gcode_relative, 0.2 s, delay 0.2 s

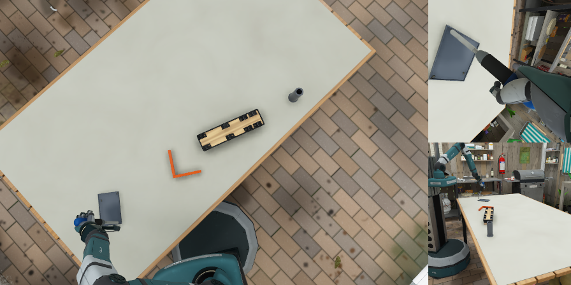R 414 451 161, 82 13 -56, -44 76 -47, 0, tips 36 63 103, 20 35 71, 6 36 69. Base. Camera 432 -86 1386, 11 -3 -99, -22 -98 1

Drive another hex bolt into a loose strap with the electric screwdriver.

G91 G1 X12.3 Y15.2 Z-21.6 A-6.9 B4.6 C-0.2 S0.0
